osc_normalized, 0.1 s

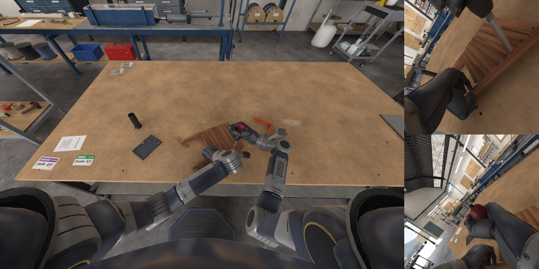R 444 -105 224, -23 97 1, 97 23 7, 0, tips 35 65 101, 20 38 68, 5 37 68, -9 32 63, -21 31 61. L 398 -47 50, -5 17 -98, -95 -30 0, 1, tips 18 -35 106, 18 -59 108, 6 -43 74, -10 -40 66, -21 -39 60. Base. Head 0 55. Camera 104 -1 699, 57 0 -82, 0 -100 0

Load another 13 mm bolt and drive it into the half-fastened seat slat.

[-0.002, 0.000, -0.002, 0.000, 0.000, 0.000, 1.00, 0.000, 0.006, 0.002, 0.000, 0.000, 0.000, 0.000, 0.000, 0.000, 0.000, 0.000, 0.000, 0.000, 0.000, 0.000, 0.000, 0.000, 0.000, 0.000, 0.000, 0.000, 0.98, 0.000, 0.000, 0.000, 0.000, 0.000, 0.000, 0.000, 0.000, 0.000, 0.000, 0.000, 0.000, 0.000, 0.000, 0.000, 0.000, 0.000, 0.000, 0.000, 0.000]
